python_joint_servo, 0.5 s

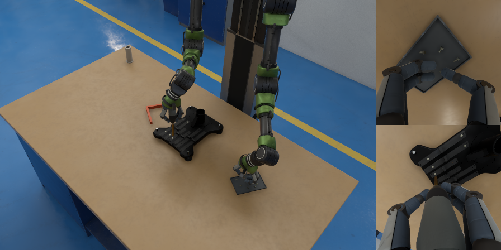R joints -36 9 95 -32 -87 -122, 484 9 184, -7 0 -100, -90 43 7, 19, tips 0 -23 144, 12 13 146, -12 13 146. L joints 40 10 66 34 -97 57, 419 420 20, 0 0 -100, 16 -99 0, 9, tips 0 14 129, 12 -12 130, -12 -13 130. Torso joints 748. Base. Camera 1298 857 1330, -52 -48 -71, -69 72 2
right.servo_j([-0.629, 0.160, 1.656, -0.559, -1.510, -2.128])
right.gripper.move(0.019)
right.move_thumb(0.000, -0.023, 0.144)
right.move_index(0.012, 0.013, 0.146)
right.move_middle(-0.012, 0.013, 0.146)
left.servo_j([0.690, 0.167, 1.153, 0.595, -1.694, 0.998])
left.gripper.move(0.009)
left.move_thumb(0.000, 0.014, 0.129)
left.move_index(0.012, -0.012, 0.130)
left.move_middle(-0.012, -0.013, 0.130)
torso.move(0.748)
base.move(0.000, 0.000, 0.000)

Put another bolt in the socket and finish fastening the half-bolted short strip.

right.servo_j([-0.629, 0.162, 1.658, -0.559, -1.513, -2.130])
right.gripper.move(0.004)
right.move_thumb(0.000, 0.000, 0.134)
right.move_index(0.012, -0.004, 0.138)
right.move_middle(-0.012, -0.006, 0.137)
left.servo_j([0.683, 0.185, 1.124, 0.600, -1.678, 1.005])
